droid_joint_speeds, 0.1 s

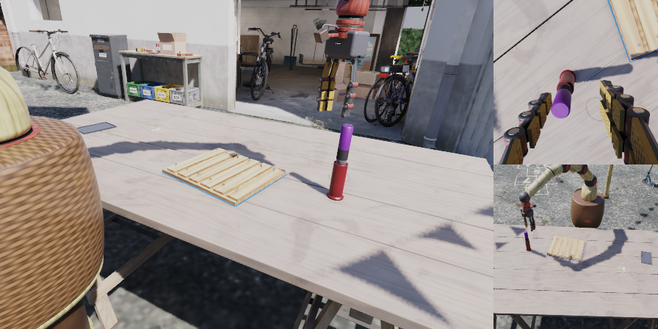R joints 44 42 18 53 0 67 -10, 581 -524 262, -2 1 -100, 55 84 0, 60. Torso joints 260. Base. Camera -214 -667 437, 82 40 -41, 46 -89 4

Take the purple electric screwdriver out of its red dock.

[0.05, 0.31, -0.16, -0.32, 0.00, 0.15, 0.00, 0.54, 0.000, 0.000, 0.000, 0.00]
